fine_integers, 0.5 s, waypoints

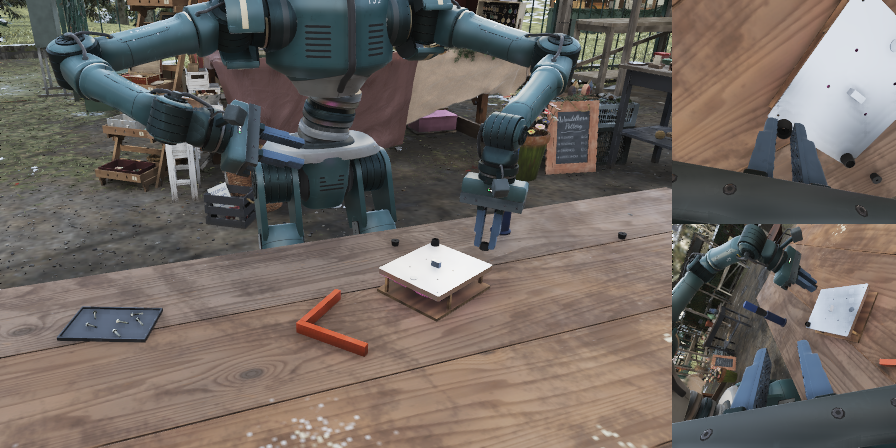R 395 -193 285, 0 94 -34, 71 -24 -66, 29. L 477 150 103, 0 -5 -100, -70 -71 4, 16. Base. Camera 1267 -440 557, -86 31 -41, 34 94 0
39543,-19330,28549,-18042,-7518,-5343,2891,47669,15009,10330,28597,-11777,354,1555,0,0,0

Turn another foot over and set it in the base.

39541,-19319,28551,-18037,-7521,-5346,2890,47920,15570,7901,29069,-11954,81,923,-23,-15,0
